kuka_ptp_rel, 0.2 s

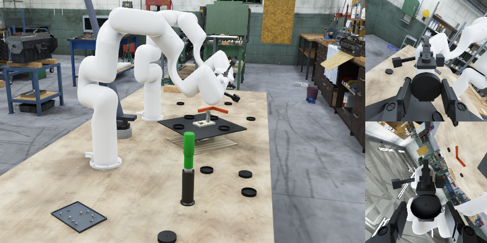R joints 61 10 -48 132 104 87 -18, 469 8 290, 0 100 0, -50 0 -87, 64. L joints 19 5 -14 134 95 88 -109, 469 50 290, 0 -100 0, -87 0 50, 51. Camera 630 -1581 596, -19 94 -29, 98 21 2

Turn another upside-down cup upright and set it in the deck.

R: PTP_REL {A1 0.04, A2 0.36, A3 0.22, A4 -0.32, A5 0.37, A6 -0.03, A7 0.08}
L: GRIP(41.6)
